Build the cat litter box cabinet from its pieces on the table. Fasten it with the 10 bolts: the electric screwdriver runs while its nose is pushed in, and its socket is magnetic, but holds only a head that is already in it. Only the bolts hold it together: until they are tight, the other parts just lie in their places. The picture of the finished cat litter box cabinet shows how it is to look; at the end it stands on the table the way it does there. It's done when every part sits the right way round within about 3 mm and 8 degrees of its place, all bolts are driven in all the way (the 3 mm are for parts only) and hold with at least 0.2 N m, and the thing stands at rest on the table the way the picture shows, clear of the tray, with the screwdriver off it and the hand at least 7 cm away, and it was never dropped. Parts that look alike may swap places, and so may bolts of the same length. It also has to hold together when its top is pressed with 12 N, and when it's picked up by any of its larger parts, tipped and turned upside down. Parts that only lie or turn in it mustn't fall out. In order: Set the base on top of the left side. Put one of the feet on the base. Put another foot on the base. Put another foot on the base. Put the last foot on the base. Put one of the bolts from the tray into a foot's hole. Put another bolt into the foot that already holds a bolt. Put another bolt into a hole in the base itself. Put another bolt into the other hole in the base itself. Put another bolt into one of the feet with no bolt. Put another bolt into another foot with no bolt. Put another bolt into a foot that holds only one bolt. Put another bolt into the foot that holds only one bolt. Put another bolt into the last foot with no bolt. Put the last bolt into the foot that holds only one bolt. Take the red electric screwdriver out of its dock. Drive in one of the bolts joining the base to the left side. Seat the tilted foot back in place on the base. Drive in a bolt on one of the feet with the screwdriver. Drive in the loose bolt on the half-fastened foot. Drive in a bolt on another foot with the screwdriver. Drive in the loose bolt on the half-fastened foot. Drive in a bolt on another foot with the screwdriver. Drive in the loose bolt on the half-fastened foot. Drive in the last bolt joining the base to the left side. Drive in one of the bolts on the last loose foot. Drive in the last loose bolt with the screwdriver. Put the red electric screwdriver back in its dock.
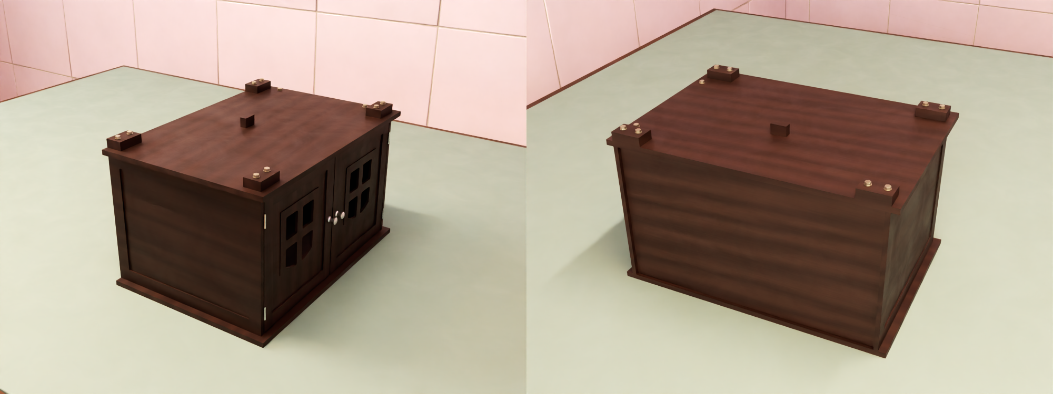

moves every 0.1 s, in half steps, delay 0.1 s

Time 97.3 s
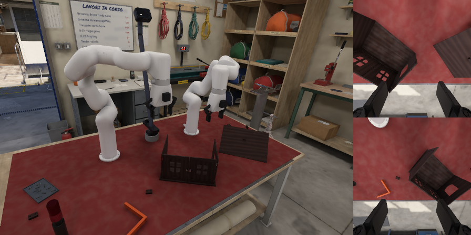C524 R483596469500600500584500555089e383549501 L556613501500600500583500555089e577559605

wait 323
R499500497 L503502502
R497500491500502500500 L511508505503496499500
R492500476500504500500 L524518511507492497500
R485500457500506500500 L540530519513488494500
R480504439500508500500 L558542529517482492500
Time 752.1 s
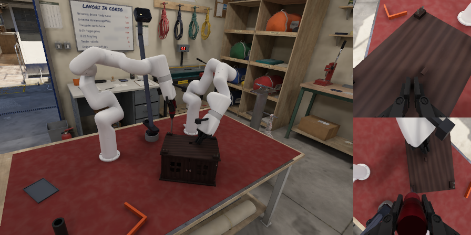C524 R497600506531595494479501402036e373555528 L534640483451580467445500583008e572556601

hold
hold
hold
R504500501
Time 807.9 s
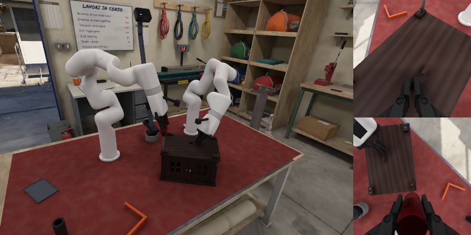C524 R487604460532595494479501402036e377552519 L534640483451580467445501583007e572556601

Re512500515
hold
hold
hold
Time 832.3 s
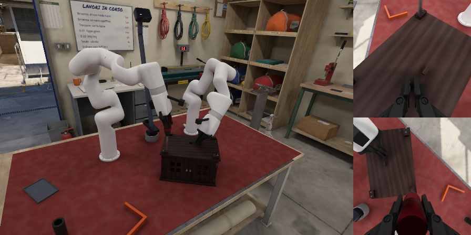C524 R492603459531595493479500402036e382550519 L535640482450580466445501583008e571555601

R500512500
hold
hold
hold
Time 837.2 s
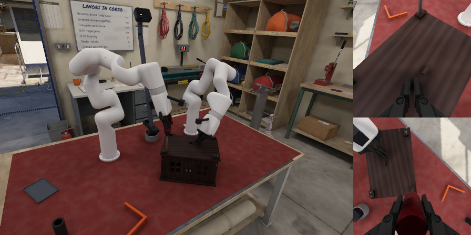C524 R492603459531595493479500402036e382550519 L535640482450580466445501583007e571555601

hold
hold
hold
hold
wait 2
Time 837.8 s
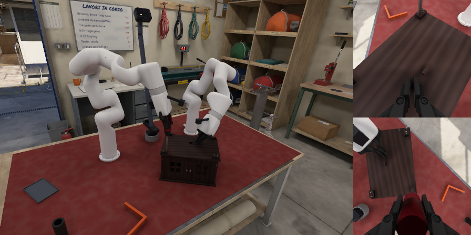C524 R492603459531595493479500402036e382550519 L535640482450580466445501583007e571555601

hold
hold
hold
hold
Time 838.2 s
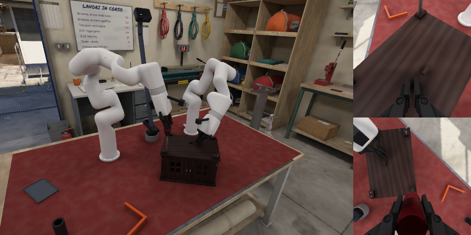C524 R492603459531595493479500402036e382550519 L535640482450580466445501583007e571555601

hold
hold
hold
hold
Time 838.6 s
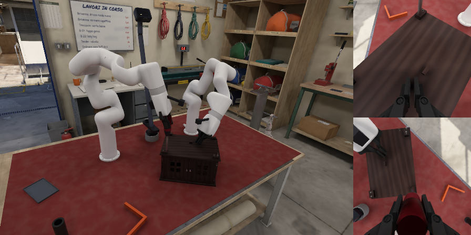C524 R492603459531595493479500402036e382550519 L535640482450580466445501583007e571555601

hold
hold
hold
hold
hold
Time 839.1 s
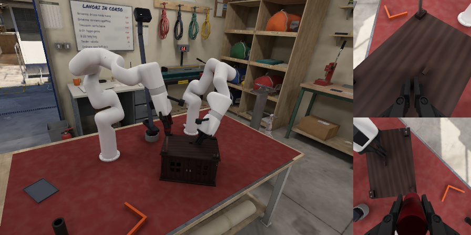C524 R492603459531595493479500402036e382550519 L535640482450580466445501583007e571555601

hold
hold
hold
hold
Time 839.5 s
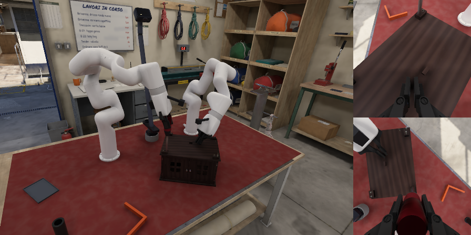C524 R492603459531595493479500402036e382550519 L535640482450580466445501583007e571555601

hold
hold
hold
hold
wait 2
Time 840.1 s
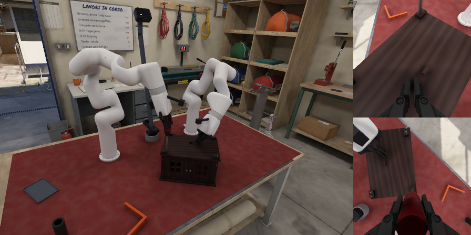C524 R492603459531595493479500402036e382550519 L535640482450580466445501583007e571555601

hold
hold
hold
hold
hold
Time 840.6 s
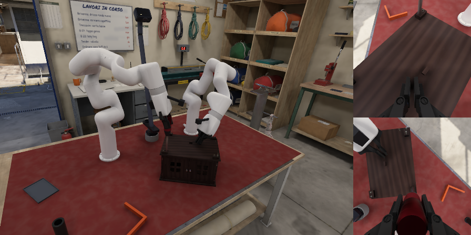C524 R492603459531595493479500402036e382550519 L535640482450580466445501583007e571555601

hold
hold
hold
hold
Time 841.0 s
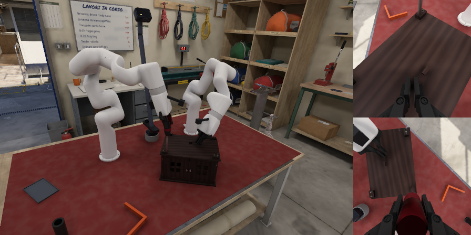C524 R492603459531595493479500402036e382550519 L535640482450580466445501583007e571555601

hold
hold
hold
hold
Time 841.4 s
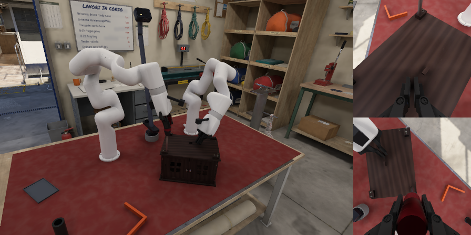C524 R492603459531595493479500402036e382550519 L535640482450580466445501583007e571555601

hold
hold
hold
hold
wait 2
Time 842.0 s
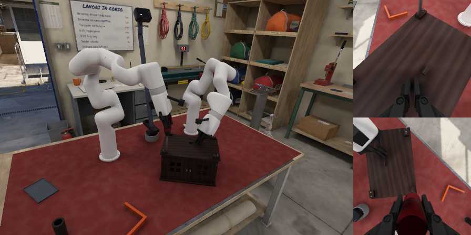C524 R492603459531595493479500402036e382550519 L535640482450580466445501583007e571555601

L500496500
hold
L501496498
hold
hold
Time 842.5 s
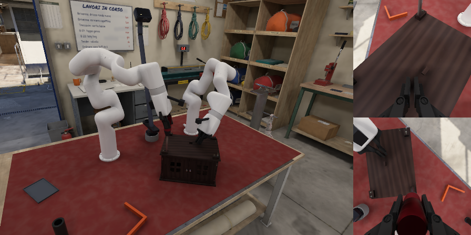C524 R492603459531595493479500402036e382550519 L535639482450580466445501583007e570555601

hold
hold
hold
hold
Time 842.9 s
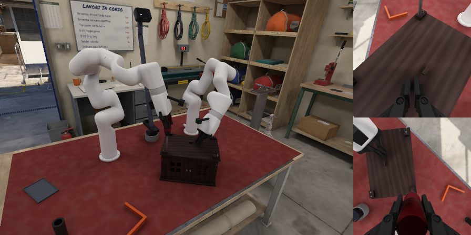C524 R492603459531595493479500402036e382550519 L535639482450580466445501583007e570555601

R500506500
R497510501
R497514501
R496516502
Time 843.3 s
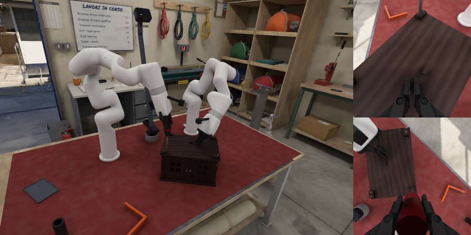C524 R492603459532595493479500402036e381550519 L535639482450580466445501583007e570555601

R497518501
hold
R497514501
hold
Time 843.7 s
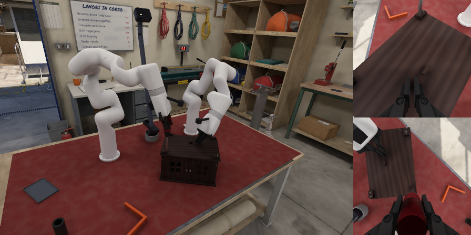C524 R492604460532594493479500402036e381550520 L535639482450580466445501583007e570555601

hold
hold
R497512501
hold
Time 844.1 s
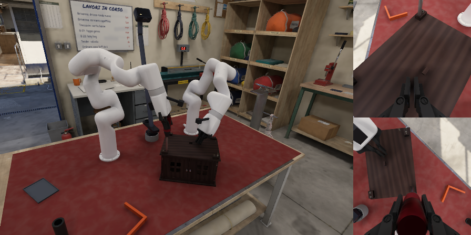C524 R491604460532594493479500402036e381550520 L535639482450580466445501583007e570555601

hold
hold
hold
hold
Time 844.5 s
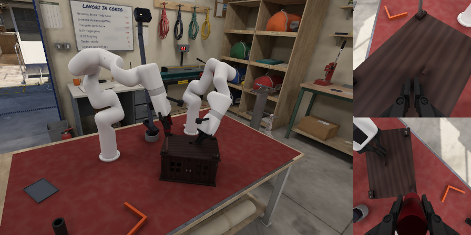C524 R491604460532594493479500402036e381550520 L535639482450580466445501583007e570555601

hold
hold
hold
hold
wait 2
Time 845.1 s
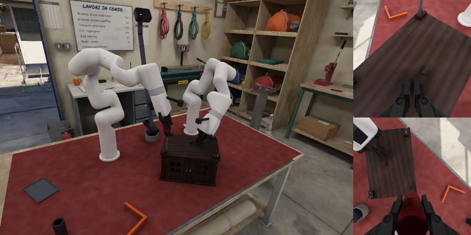C524 R491604460532594493479500402036e381550520 L535639482450580466445501583007e570555601

hold
hold
hold
hold
hold
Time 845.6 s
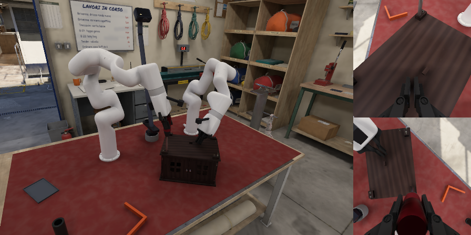C524 R491604460532594493479500402036e381550520 L535639482450580466445501583007e570555601

hold
hold
hold
hold
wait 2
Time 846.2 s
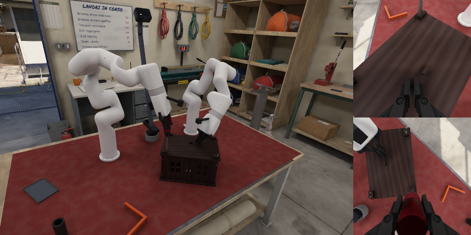C524 R491604460532594493479500402036e381550520 L535639482450580466445501583007e570555601

hold
hold
hold
hold
hold
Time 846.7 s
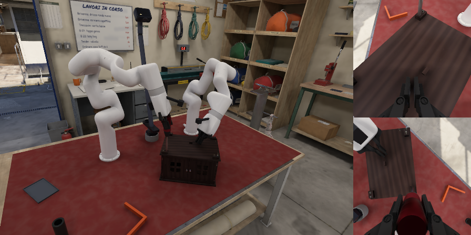C524 R491604460532594493479500402036e381550520 L535639482450580466445501583007e570555601

hold
hold
hold
hold
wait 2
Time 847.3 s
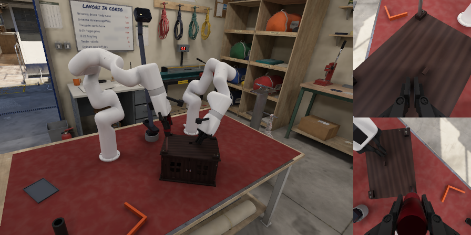C524 R491604460532594493479500402036e381550520 L535639482450580466445501583007e570555601

hold
hold
hold
hold
hold
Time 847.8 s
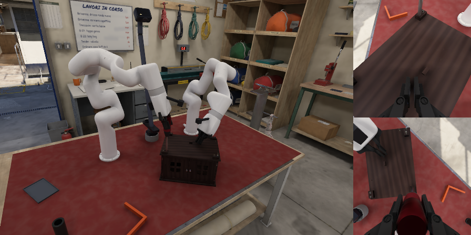C524 R491604460532594493479500402036e381550520 L535639482450580466445501583007e570555601

hold
hold
hold
hold
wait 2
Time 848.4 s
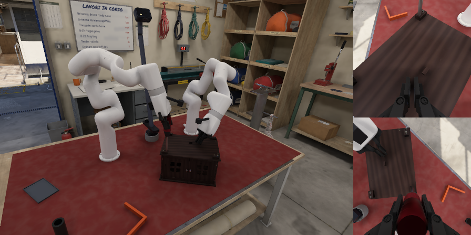C524 R491604460532594493479500402036e381550520 L535639482450580466445501583007e570555601

hold
hold
hold
hold
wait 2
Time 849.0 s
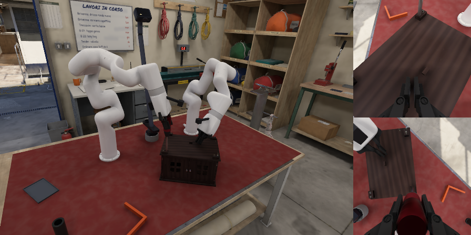C524 R491604460532594493479500402036e381550520 L535639482450580466445501583007e570555601

hold
hold
hold
hold
hold
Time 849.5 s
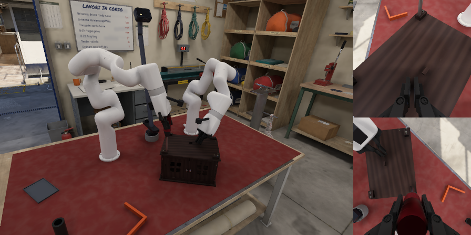C524 R491604460532594493479500402036e381550520 L535639482450580466445501583007e570555601

hold
hold
hold
hold
hold
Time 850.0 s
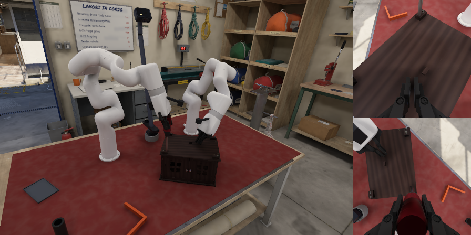C524 R491604460532594493479500402036e381550520 L535639482450580466445501583007e570555601

hold
hold
hold
hold
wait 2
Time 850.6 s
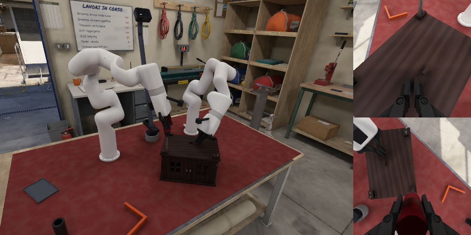C524 R491604460532594493479500402036e381550520 L535639482450580466445501583007e570555601

hold
hold
hold
hold
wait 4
